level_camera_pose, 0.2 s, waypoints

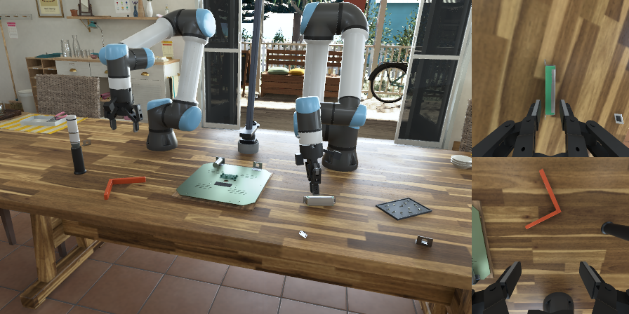R -413 377 1254, -1 100 0, -96 -1 26, 85. L 267 515 1046, 13 97 -19, 1 -19 -98, 29. Camera 1338, 0 37 93, 100 -1 0
R397594564499600500404499526085 L567629512513597481501481402029

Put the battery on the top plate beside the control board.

R397594564499600500404499527085 L567632511513597481502481402029
